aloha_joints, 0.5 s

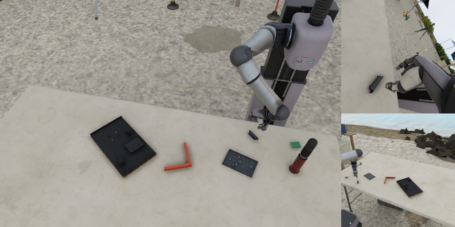R joints 102 34 45 109 106 84 19, 341 -165 101, -4 3 -100, -72 -69 1, 28, tips 13 11 105, 13 68 105, 5 37 63, -8 34 55. Torso joints 819. Base. Camera 1227 -378 1125, -64 -15 -76, -22 98 -1
[1.777, 0.598, 0.790, 1.902, 1.842, 1.473, 0.336, 0.35, 0.013, 0.011, 0.105, 0.013, 0.068, 0.105, 0.005, 0.037, 0.063, -0.008, 0.034, 0.055, 0.819, 0.000, 0.000, 0.000]

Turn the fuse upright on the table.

[1.446, 0.588, 0.926, 1.307, 2.203, 1.667, -0.505, 0.60, 0.013, -0.002, 0.105, 0.013, 0.080, 0.105, 0.005, 0.037, 0.062, -0.008, 0.034, 0.056, 0.819, 0.000, 0.000, 0.000]
